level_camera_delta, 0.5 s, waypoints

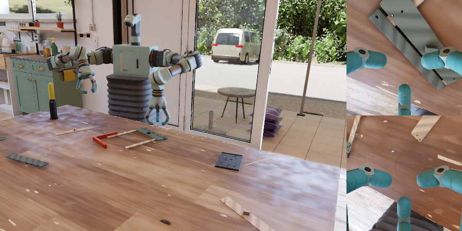R -456 351 1565, 29 90 -31, -62 43 66, 34, tips 0 -25 132, 22 13 133, -21 12 132. L -69 469 1394, 0 100 1, -85 0 -52, 48, tips 0 32 134, 28 -16 135, -28 -16 135. Base. Camera 536, 1 29 96, 100 -3 0

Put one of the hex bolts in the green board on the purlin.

R500500500501501500499t500500500i500500500m500500500 L550480505499564501525t500511511i509495510m492495510 B500500500
